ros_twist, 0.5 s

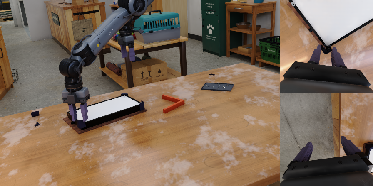R 158 -185 151, 0 0 -100, -42 91 0, 94. L 362 384 63, 0 -1 -100, -97 26 0, 36. Base. Camera 109 1581 583, 0 -94 -35, -99 3 -10

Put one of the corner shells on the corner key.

right_twist: {linear: {x: 0.000, y: 0.000, z: 0.000}, angular: {x: 0.00, y: 0.00, z: 0.00}}
right_gripper: {position: 0.094}
left_twist: {linear: {x: -0.001, y: -0.002, z: -0.005}, angular: {x: 0.00, y: 0.00, z: 0.00}}
left_gripper: {position: 0.033}
cmd_vel: {linear: {x: 0.000, y: 0.000}, angular: {z: 0.000}}
